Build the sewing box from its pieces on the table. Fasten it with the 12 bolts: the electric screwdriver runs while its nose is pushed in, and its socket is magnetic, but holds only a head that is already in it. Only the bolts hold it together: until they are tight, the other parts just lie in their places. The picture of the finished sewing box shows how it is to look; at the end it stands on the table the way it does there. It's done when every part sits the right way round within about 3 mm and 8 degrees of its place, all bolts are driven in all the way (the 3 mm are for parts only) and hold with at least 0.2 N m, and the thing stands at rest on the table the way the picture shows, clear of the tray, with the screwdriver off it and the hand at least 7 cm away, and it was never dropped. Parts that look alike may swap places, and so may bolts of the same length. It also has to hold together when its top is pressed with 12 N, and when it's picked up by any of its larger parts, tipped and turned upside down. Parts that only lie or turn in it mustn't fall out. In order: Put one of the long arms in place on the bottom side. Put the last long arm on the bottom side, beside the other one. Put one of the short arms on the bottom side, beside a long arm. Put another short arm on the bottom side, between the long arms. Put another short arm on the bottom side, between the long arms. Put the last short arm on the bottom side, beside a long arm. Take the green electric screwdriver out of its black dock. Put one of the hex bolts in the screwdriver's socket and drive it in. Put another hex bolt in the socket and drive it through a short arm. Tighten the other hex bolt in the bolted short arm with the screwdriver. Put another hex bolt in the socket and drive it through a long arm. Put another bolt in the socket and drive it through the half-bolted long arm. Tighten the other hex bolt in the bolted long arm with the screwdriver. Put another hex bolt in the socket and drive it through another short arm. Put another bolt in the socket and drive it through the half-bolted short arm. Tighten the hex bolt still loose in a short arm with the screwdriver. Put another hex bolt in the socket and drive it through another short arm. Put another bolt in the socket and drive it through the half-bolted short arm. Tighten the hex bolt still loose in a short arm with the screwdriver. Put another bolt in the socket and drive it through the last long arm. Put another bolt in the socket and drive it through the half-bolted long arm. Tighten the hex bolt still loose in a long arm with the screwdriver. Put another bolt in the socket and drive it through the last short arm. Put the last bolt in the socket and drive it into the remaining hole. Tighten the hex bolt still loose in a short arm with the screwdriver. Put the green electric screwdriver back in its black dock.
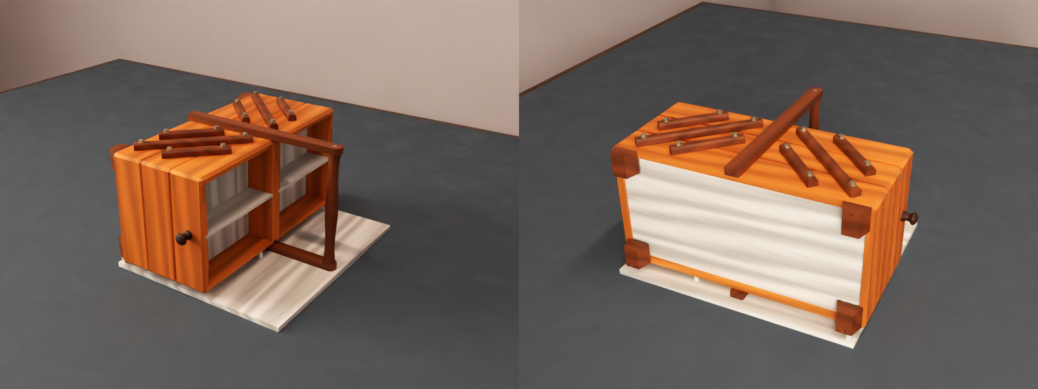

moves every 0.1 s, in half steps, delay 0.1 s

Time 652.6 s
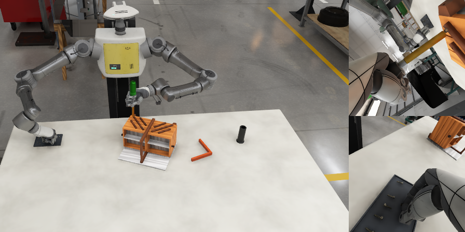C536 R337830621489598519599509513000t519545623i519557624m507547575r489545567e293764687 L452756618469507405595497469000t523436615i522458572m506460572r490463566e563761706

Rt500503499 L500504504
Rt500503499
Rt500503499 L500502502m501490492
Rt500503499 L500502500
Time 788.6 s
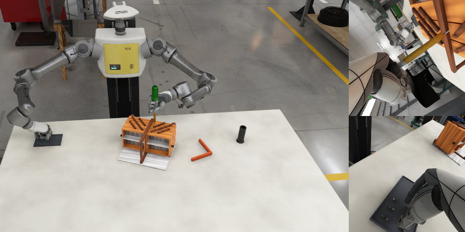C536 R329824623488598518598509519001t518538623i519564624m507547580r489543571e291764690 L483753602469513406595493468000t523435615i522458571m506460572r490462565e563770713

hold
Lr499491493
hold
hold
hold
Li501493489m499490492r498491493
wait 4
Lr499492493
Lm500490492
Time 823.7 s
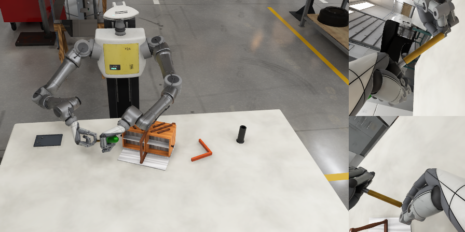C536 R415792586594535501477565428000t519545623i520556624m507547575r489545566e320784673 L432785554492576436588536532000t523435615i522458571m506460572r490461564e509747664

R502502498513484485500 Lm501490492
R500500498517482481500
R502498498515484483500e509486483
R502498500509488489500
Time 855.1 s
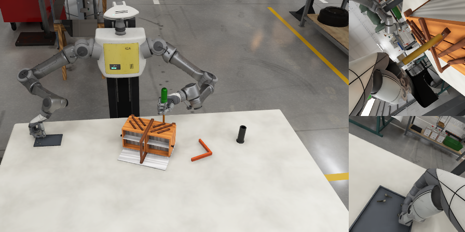C536 R317830632511597480401510496000t519544622i520556623m507547575r489545567e285776713 L495758606469514406595492468000t523435615i522458571m506460572r489461564e566774722

Lr499492493
L502504502
hold
L500504502
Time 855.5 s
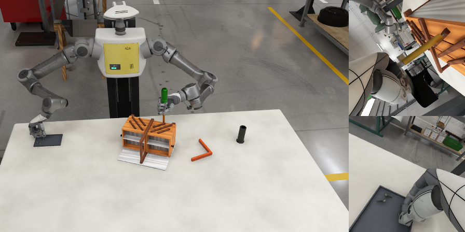C536 R317830632511597480401510496000t519544622i520556623m507547575r489545567e285776713 L495759606469514406595493468000t523435615i522458571m506460572r489461564e566774722

Lr500492494
hold
L502504502
hold
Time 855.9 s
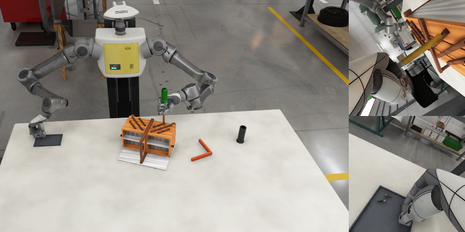C536 R317830632511597480401510496000t519544622i520556623m507547575r489545567e285776713 L495759606469514406594492468000t523435615i522458571m506460572r490461564e566774722

L500504502
Lm499490492
hold
Lr499492494
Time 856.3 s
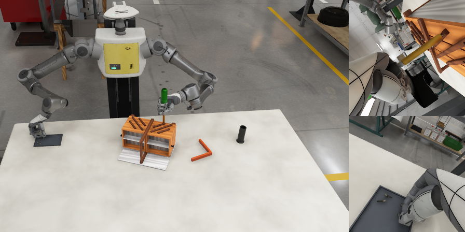C536 R317830632511597480401510496000t519544622i520556623m507547575r489545567e285776713 L495759606469514406594493468000t523435615i522458571m506460572r490461564e566774722

L500504502
Lm500490492
hold
hold
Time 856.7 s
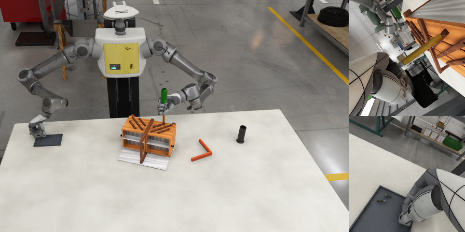C536 R317830632511597480401510496000t519544622i520556623m507547575r489545567e285776713 L495759606469514406594492468000t523435615i522458571m506460572r490461564e566774722

hold
hold
hold
L502504504
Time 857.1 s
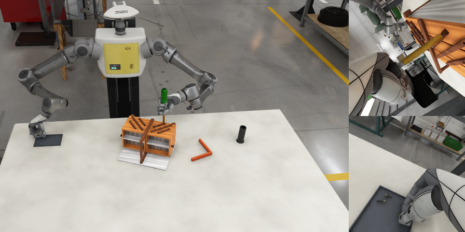C536 R317830632511597480401510496000t519544622i520556623m507547575r489545567e285776713 L495759606469514406594492468000t523435615i522458571m506460572r490461564e566774722

hold
L500504502
Lm501490492
hold
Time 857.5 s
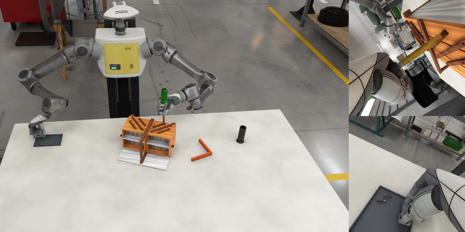C536 R317830632511597480401510496000t519544622i520556623m507547575r489545567e285776713 L495759606469514406594492468000t523435615i522458571m506460572r490461564e566775722

Li502492490
hold
hold
Lm500490492
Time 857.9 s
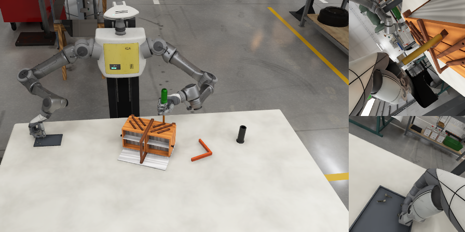C536 R317830632511597480401510496000t519544622i520556623m507547575r489545567e285776713 L495759606469514406594492468000t523435615i522458571m506460572r490461564e566775722

hold
L500504502i501492490
hold
hold
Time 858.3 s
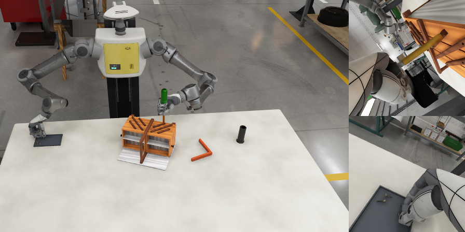C536 R317830632511597480401510496000t519544622i520556623m507547575r489545567e285776713 L495760606470514406595492469000t523435615i522458571m506460571r490461564e566775722

hold
hold
hold
L500504502i500492490
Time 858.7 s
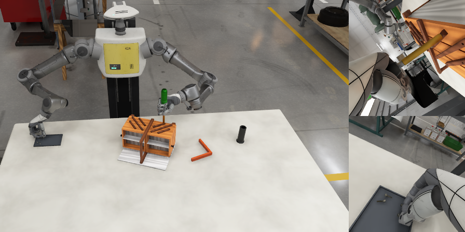C536 R317830632511597480401510496000t519544622i520556623m507547575r489545567e285776713 L495760606469514406594492468000t523435615i522458571m506460572r490461564e566775722

Lm499490493
hold
L502504502
hold
